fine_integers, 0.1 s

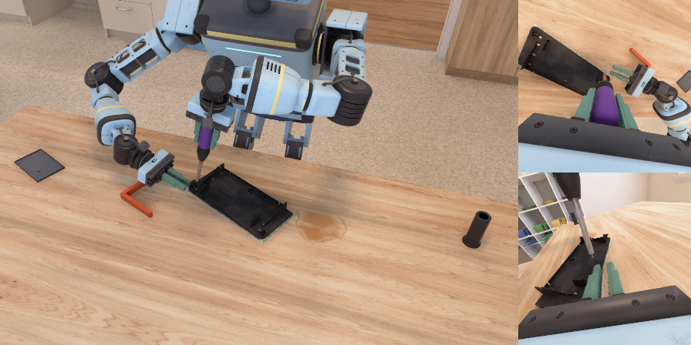R 486 -103 79, 17 95 -25, 99 -17 0, 12. L 480 -27 248, -5 -24 -97, 1 -97 24, 34. Base. Camera 1341 382 942, -73 -22 -65, -30 95 1
48626,-10348,7902,-15374,-12900,-11863,1165,48037,-2720,24822,28974,42,-685,3438,0,0,0

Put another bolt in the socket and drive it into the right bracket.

48272,-9664,8369,-15310,-13545,-11419,1165,43846,-2636,25483,29221,34,-582,2528,-3,2,0
